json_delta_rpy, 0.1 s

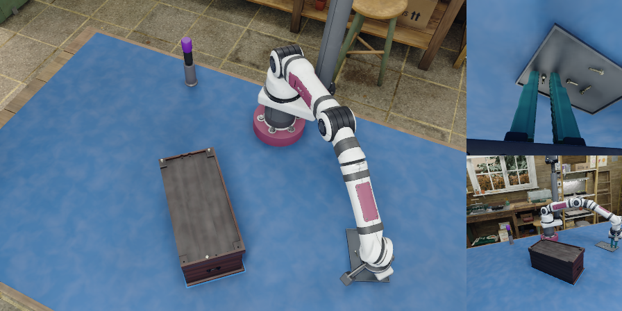R 357 410 17, -25 21 -94, -65 -76 0, 13. Camera 835 221 1068, -51 -24 -82, -42 91 0

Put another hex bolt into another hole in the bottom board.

{"arm": {"grip": 0.00}}
